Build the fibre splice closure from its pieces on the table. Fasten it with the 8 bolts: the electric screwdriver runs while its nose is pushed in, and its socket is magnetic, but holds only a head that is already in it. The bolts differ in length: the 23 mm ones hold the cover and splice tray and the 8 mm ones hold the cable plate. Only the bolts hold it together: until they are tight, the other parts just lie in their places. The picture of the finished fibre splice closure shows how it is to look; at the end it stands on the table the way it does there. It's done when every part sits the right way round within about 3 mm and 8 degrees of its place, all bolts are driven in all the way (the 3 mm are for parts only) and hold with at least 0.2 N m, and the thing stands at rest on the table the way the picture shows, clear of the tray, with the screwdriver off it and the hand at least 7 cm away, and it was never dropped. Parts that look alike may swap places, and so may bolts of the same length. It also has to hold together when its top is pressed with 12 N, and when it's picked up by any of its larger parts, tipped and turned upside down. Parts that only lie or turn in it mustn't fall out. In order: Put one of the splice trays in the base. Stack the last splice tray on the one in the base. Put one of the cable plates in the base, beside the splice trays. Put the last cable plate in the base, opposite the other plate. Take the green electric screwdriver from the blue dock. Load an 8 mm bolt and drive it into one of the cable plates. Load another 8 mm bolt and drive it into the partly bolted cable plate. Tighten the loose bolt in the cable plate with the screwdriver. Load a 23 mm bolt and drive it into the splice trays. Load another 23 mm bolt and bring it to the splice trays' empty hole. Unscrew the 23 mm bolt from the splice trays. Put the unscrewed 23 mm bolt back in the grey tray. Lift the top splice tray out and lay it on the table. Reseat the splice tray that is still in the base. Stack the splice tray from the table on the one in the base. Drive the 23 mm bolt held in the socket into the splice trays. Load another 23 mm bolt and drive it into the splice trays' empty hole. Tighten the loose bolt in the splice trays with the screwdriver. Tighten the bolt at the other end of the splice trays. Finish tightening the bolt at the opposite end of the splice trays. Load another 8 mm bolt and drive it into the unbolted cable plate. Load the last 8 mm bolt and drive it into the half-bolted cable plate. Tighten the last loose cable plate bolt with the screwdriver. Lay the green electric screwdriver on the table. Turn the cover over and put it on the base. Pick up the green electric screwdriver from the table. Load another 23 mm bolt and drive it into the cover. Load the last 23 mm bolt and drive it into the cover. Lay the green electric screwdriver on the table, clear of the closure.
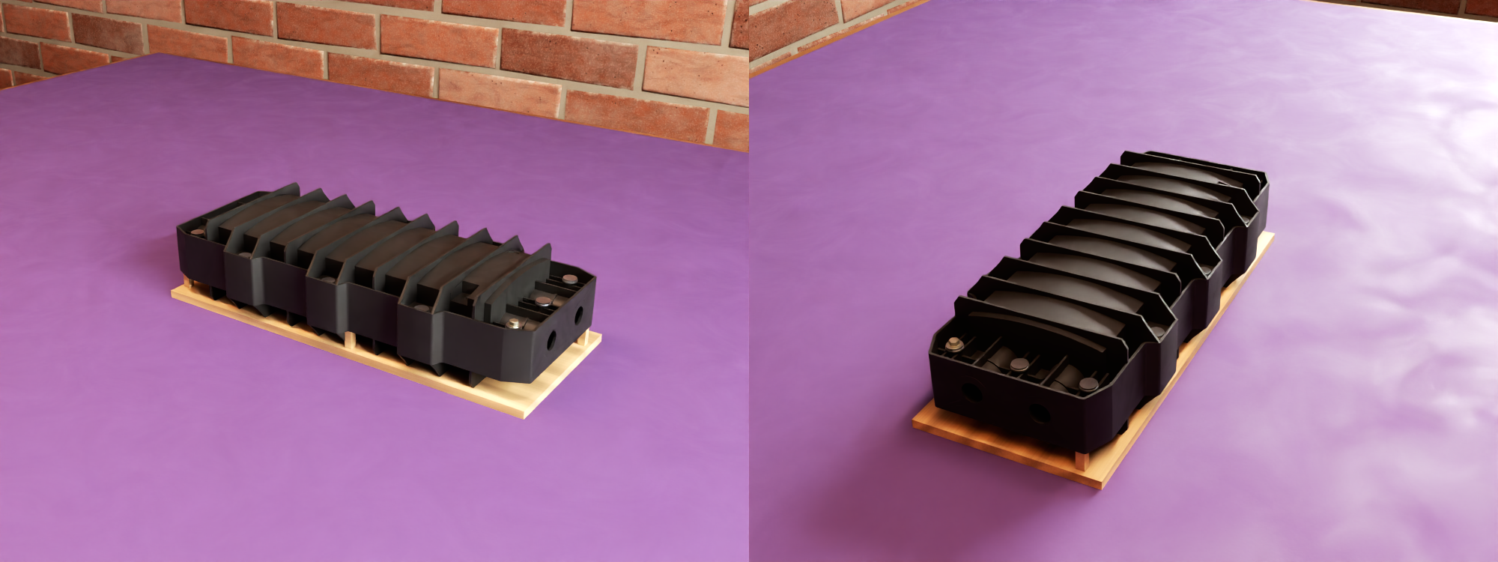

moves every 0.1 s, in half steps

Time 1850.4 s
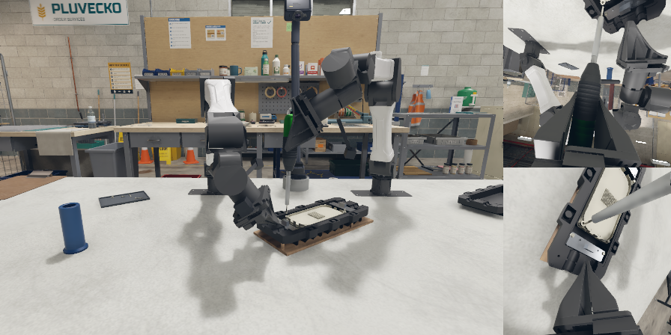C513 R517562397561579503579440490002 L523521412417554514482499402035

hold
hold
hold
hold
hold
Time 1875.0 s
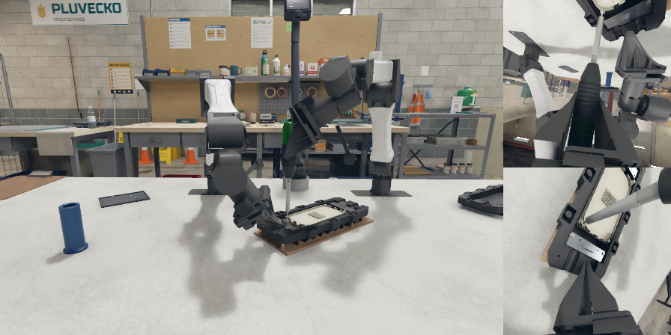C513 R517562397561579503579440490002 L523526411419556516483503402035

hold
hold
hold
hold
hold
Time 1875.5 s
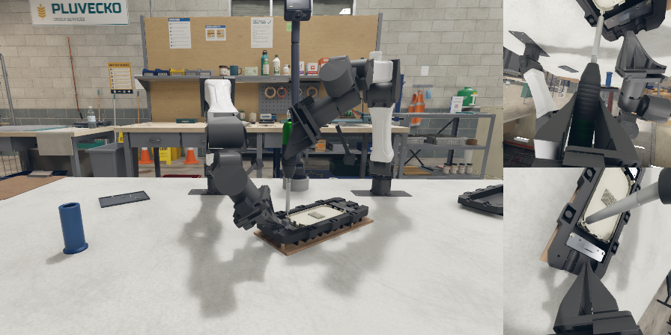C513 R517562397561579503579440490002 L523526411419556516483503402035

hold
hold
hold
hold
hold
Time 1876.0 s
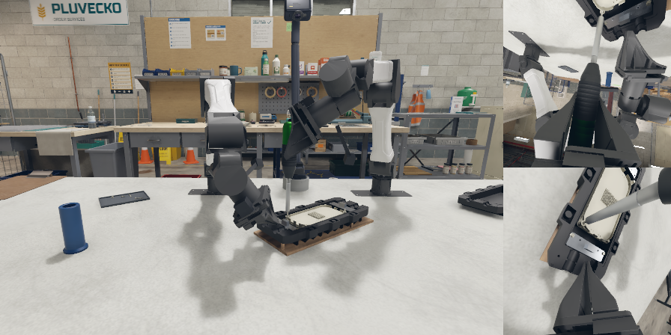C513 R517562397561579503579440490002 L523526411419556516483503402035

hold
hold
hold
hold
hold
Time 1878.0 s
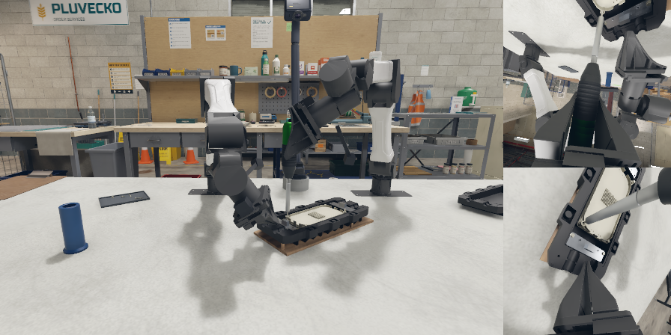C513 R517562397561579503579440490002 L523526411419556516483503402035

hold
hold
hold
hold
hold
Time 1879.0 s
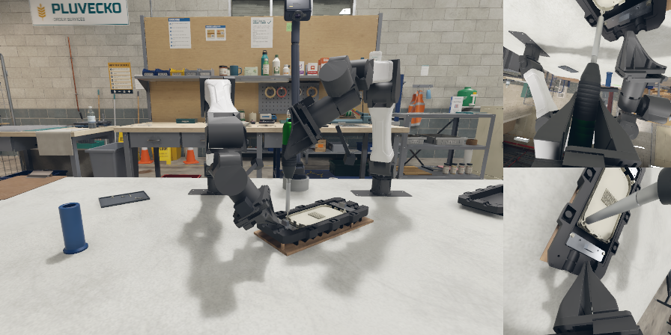C513 R517562397561579503579440490002 L523526411419556516483503402035

hold
hold
hold
hold
hold
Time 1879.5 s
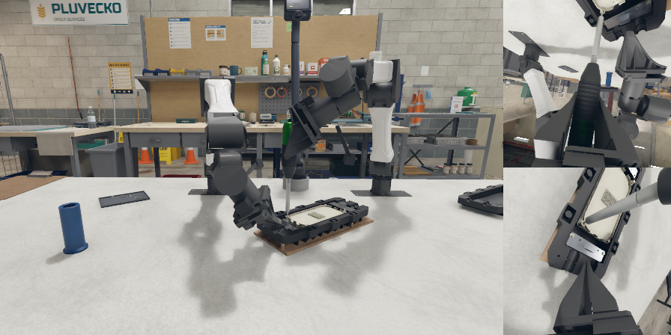C513 R517562397561579503579440490002 L523526411419556516483503402035

hold
hold
hold
hold
hold
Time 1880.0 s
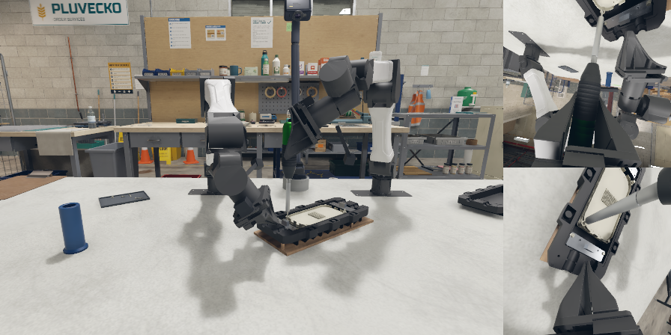C513 R517562397561579503579440490002 L523526411419556516483503402035

hold
hold
hold
hold
hold
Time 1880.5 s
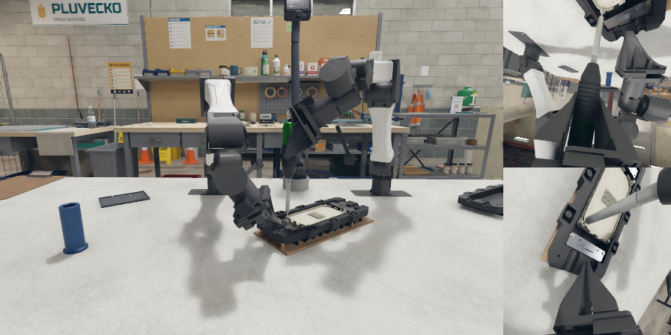C513 R517562397561579503579440490002 L523526411419556516483503402035

hold
hold
hold
hold
hold
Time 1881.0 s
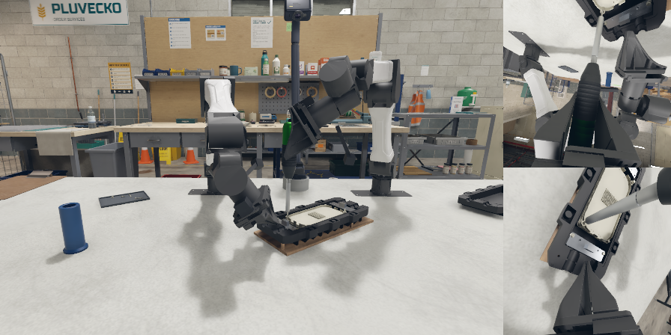C513 R517562397561579503579440490002 L523526411419556516483503402035

hold
hold
hold
hold
hold
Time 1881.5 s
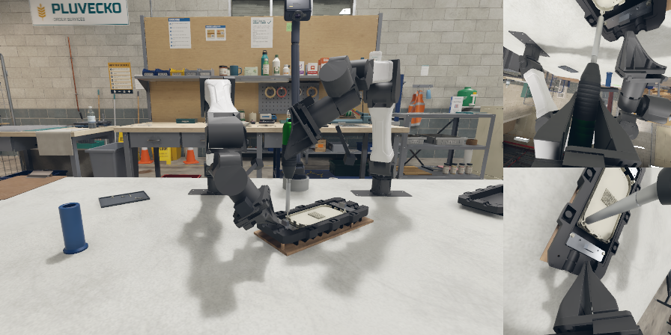C513 R517562397561579503579440490002 L523526411419556516483503402035

hold
hold
hold
hold
hold
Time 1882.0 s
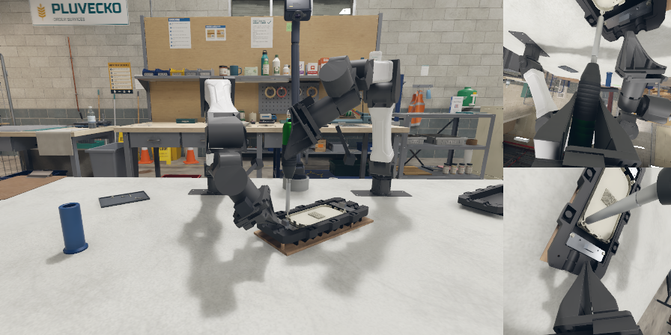C513 R517562397561579503579440490002 L523526411419556516483503402035

hold
hold
hold
hold
hold
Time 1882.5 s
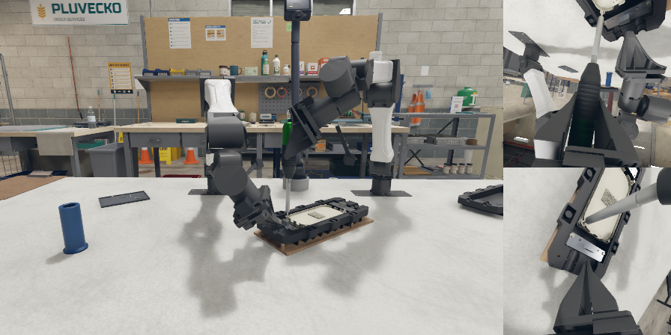C513 R517562397561579503579440490002 L523526411419556516483503402035

hold
hold
hold
hold
hold
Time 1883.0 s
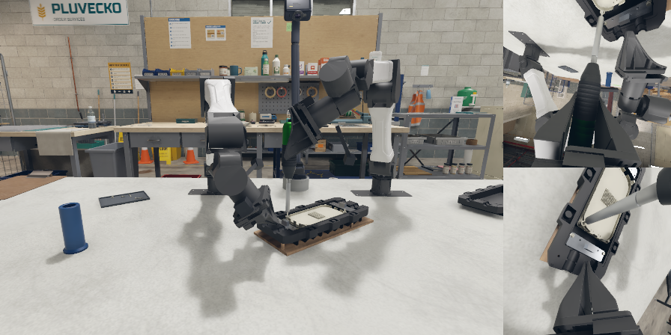C513 R517562397561579503579440490002 L523526411419556516483503402035

hold
hold
hold
hold
hold
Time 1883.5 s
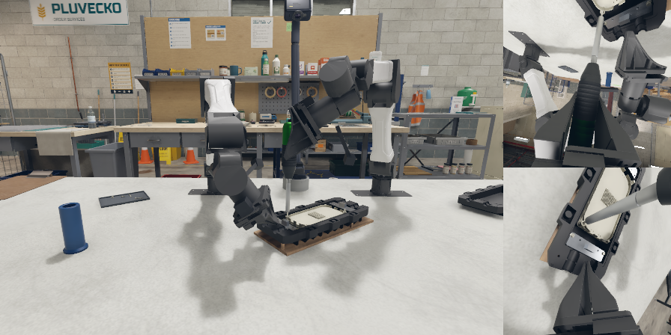C513 R517562397561579503579440490002 L523526411419556516483503402035

hold
hold
hold
hold
hold
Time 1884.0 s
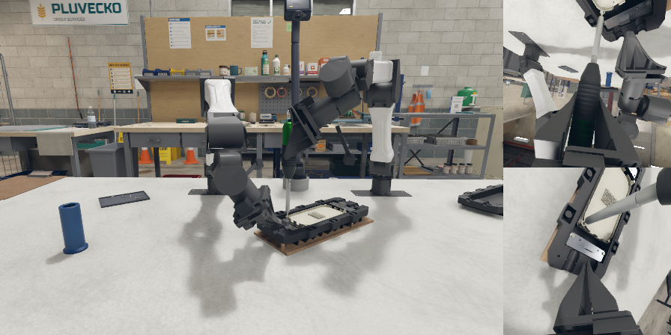C513 R517562397561579503579440490002 L523526411419556516483503402035

L484480494
hold
hold
hold
hold
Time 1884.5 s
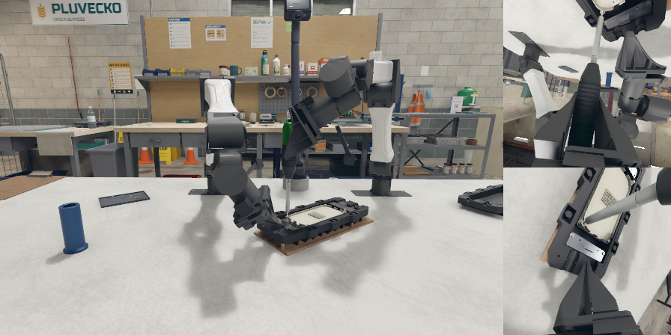C513 R517562397561579503579440490002 L523526411419556516483503402035

hold
hold
hold
hold
hold
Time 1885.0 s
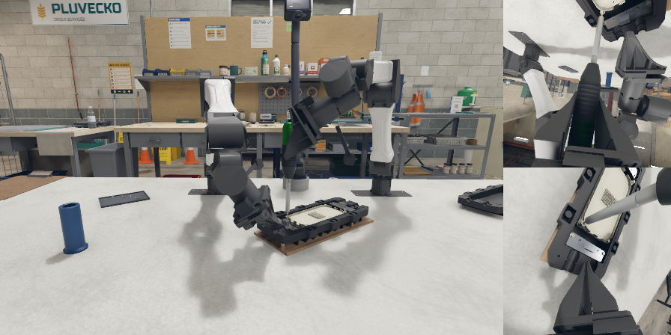C513 R517562397561579503579440490002 L523526411419556516483503402035

hold
hold
hold
hold
hold
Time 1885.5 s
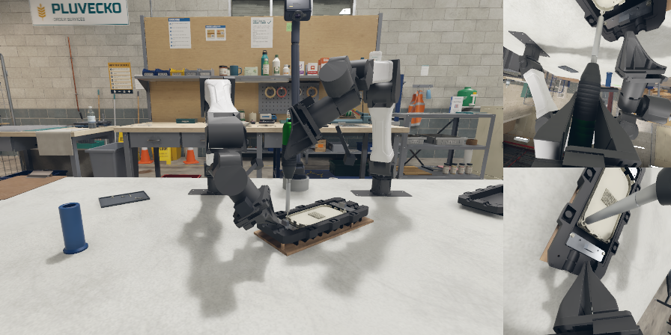C513 R517562397561579503579440490002 L523526411419556516483503402035

hold
hold
hold
hold
hold
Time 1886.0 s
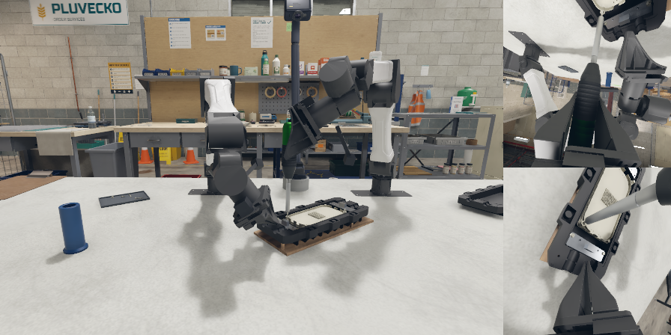C513 R517562397561579503579440490002 L523526411419556516483503402035

hold
hold
hold
hold
hold
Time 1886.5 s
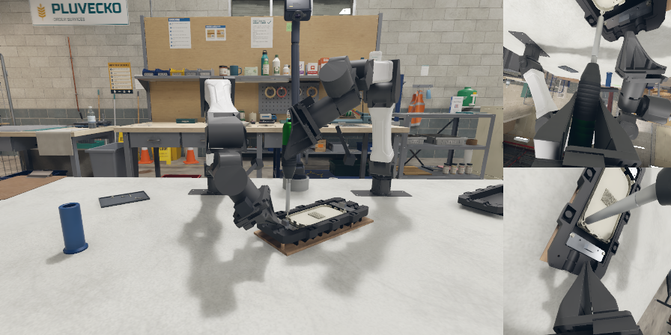C513 R517562397561579503579440490002 L523526411419556516483503402035

hold
hold
hold
hold
hold
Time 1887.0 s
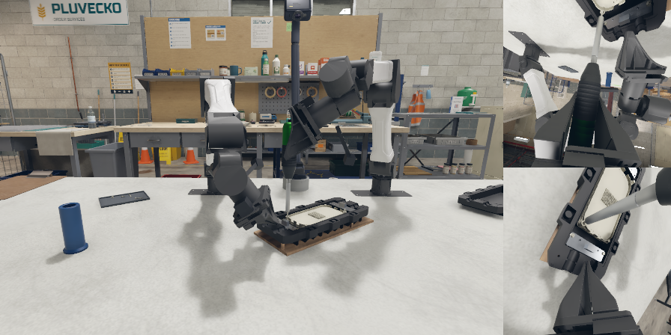C513 R517562397561579503579440490002 L523526411419556516483503402035

hold
hold
hold
hold
hold
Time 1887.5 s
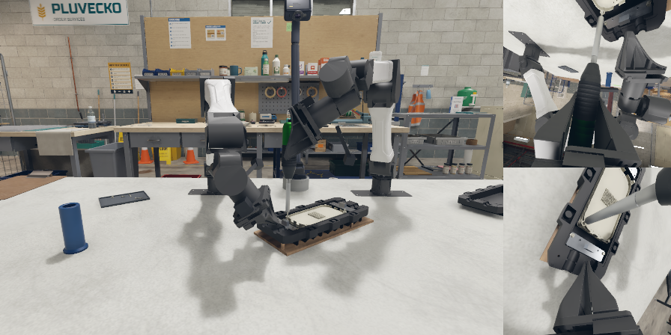C513 R517562397561579503579440490002 L523526411419556516483503402035

hold
hold
hold
hold
hold
